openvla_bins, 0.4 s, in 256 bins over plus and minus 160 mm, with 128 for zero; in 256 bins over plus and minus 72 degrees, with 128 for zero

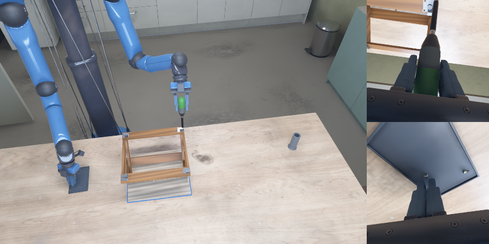R -566 307 1449, -6 83 55, 95 22 -23, 6. L -7 -65 1342, 5 99 13, 100 -5 0, 38. Base. Camera 2051, -3 -67 -74

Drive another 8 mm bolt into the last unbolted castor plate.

128 128 128 128 128 128 22 128 124 123 128 128 128 77 128 128 128
